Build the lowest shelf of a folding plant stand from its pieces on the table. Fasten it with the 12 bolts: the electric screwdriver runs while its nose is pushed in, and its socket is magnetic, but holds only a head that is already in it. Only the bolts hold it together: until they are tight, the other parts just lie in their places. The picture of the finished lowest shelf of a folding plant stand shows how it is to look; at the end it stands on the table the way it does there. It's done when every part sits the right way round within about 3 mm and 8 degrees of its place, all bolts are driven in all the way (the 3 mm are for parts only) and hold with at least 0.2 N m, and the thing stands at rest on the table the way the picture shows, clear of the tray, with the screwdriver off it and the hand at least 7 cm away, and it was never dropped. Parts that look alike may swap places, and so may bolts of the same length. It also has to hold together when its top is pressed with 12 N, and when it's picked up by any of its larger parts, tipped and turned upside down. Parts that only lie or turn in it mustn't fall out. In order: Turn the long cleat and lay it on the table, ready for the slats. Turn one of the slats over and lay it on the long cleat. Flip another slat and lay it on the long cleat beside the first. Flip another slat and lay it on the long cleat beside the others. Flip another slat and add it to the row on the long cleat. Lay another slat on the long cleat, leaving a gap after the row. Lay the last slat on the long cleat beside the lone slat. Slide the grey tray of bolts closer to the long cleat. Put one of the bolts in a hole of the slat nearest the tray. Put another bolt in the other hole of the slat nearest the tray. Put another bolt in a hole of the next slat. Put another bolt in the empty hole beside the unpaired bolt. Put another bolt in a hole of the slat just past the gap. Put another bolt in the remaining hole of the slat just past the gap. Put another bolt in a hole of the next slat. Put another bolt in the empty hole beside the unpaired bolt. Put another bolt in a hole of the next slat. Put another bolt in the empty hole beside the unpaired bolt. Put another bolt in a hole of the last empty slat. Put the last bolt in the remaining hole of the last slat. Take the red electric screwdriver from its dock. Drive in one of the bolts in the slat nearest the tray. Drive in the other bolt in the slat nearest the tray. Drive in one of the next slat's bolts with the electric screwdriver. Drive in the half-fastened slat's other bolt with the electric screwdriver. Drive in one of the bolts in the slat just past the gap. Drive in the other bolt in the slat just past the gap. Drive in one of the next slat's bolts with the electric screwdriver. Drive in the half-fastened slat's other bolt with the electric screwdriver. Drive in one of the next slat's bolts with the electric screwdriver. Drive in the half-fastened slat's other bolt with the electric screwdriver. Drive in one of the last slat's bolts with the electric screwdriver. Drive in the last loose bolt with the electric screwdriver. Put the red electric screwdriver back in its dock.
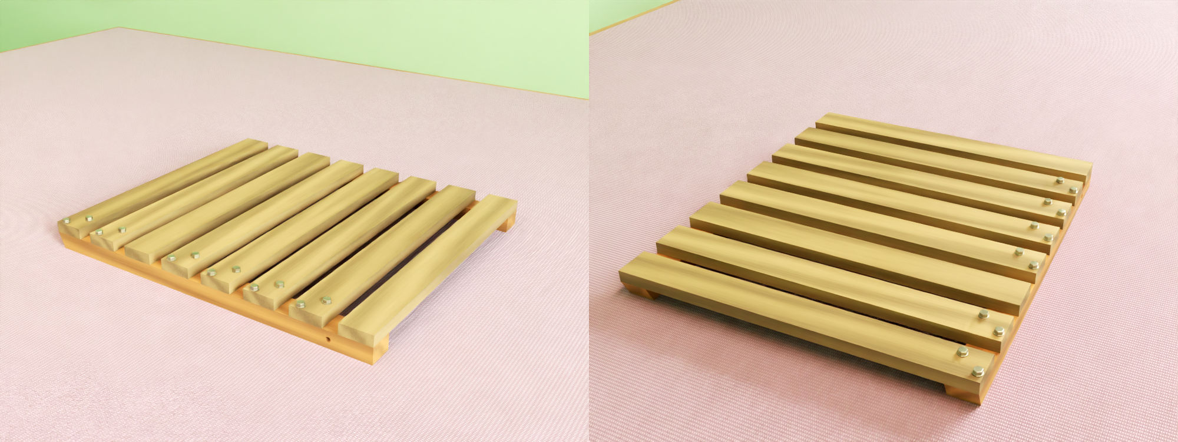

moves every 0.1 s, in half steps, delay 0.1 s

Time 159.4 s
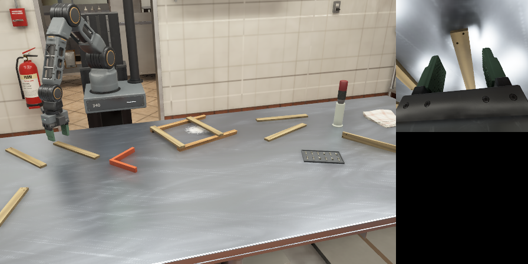C523 R348648589499600499555502583060e362526632

hold
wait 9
R502506499500498500491
R506516495500500500500
R508526494500500500482
R506530495
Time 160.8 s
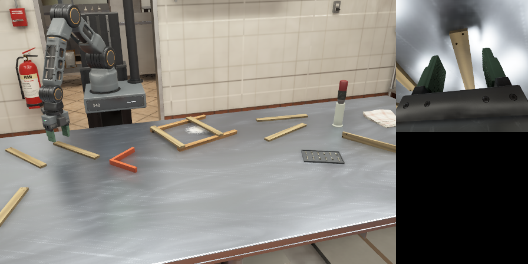C523 R348649589499600499555502584060e362527631

R505528496
R502526499
R500518500500502500500
R500508500
hold
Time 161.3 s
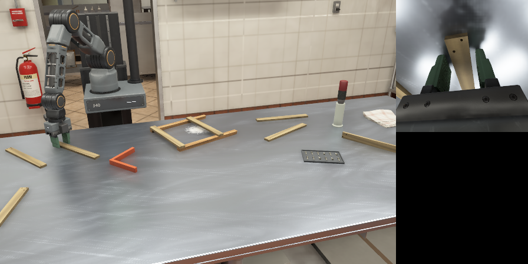C523 R350656588499600499555502583042e361532627

hold
R500500500500500500460
R500500500500500500460
R500500500500500500460
R498500501500500500463
hold
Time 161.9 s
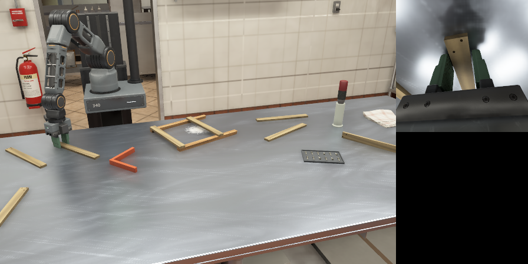C523 R350656588499600499555502583028e361532627

R500500500
hold
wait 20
R500490500
R498474501
R504452502
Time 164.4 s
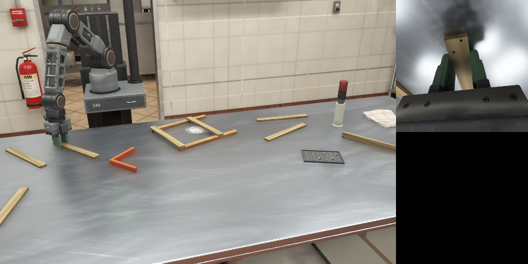C523 R350655588499600499555502583026e361531627

R513434500
R541440494500504500500
R578466490500508500500
R599488487500508500500
R604494488500508500500
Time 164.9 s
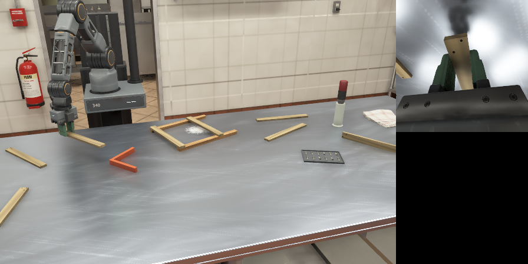C523 R361643587498600498558502581026e368523634

R605496492500510497500
R608498496500510497500
R607498501499510498500
R606498510500510500500
R603500516502510499500
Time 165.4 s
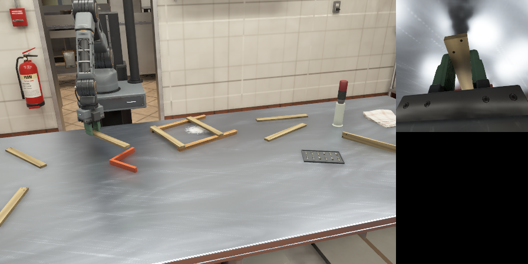C523 R390642586499600498566502576026e383522634

R606500520500510497500
R604500524499510498500
R602498528499510498500
R598498533499510498500
R593498539502510499500
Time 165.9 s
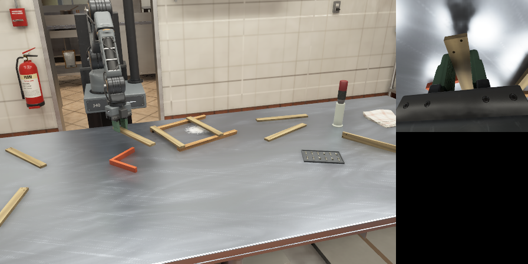C523 R417641593499600499572501569026e397522637

R591500546502510499500
R592502551499510498500
R589500557499508498500
R584498564502508499500
R580496568502510499500
